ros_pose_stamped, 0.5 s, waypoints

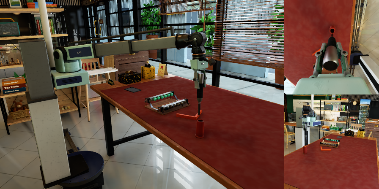R 510 -866 287, 1 -11 -99, -100 7 -2, 29. Base. Camera -264 -1641 593, 46 83 -31, 87 -50 -4
pose: {position: {x: 0.5102, y: -0.8659, z: 0.2865}, orientation: {x: 0.682, y: -0.729, z: 0.044, w: 0.033}}
gripper: {position: 0.0292}
base: {forward: 0.0000, left: 0.0000, turn_left: 0.000}

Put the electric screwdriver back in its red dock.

pose: {position: {x: 0.5066, y: -0.8801, z: 0.2645}, orientation: {x: 0.681, y: -0.730, z: 0.048, w: 0.034}}
gripper: {position: 0.0004}
base: {forward: -0.0001, left: -0.0008, turn_left: 0.000}
